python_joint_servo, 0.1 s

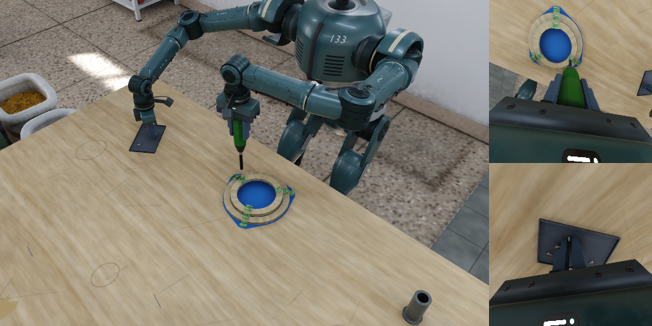R joints 73 59 -90 73 -94 73 -138, 501 -431 780, 0 0 -100, 46 89 0, 7. L joints 98 11 -88 86 -82 95 -90, 451 -15 994, 0 0 -100, 26 -97 0, 33. Torso joints 355. Base. Camera 1043 619 1759, -48 -51 -72, -70 71 -3
right.servo_j([1.268, 1.029, -1.574, 1.271, -1.644, 1.279, -2.407])
right.gripper.move(0.007)
left.servo_j([1.717, 0.191, -1.529, 1.494, -1.434, 1.653, -1.567])
left.gripper.move(0.033)
torso.move(0.355)
base.move(0.000, 0.000, 0.000)

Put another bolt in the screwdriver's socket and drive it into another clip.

right.servo_j([1.262, 1.030, -1.575, 1.268, -1.644, 1.271, -2.414])
right.gripper.move(0.009)
left.servo_j([1.719, 0.191, -1.528, 1.494, -1.433, 1.655, -1.567])
left.gripper.move(0.000)
